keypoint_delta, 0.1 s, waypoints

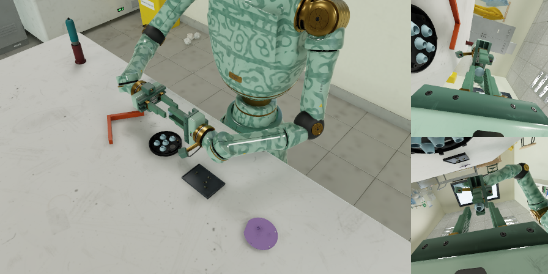R -114 736 859, 72 0 -69, 69 0 72, 40. L -100 740 846, -72 -1 69, 1 -100 -1, 21. Camera 1630, 0 71 71, 100 0 0

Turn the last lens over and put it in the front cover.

R499499500504502504497502498 L499500501501510499501490499
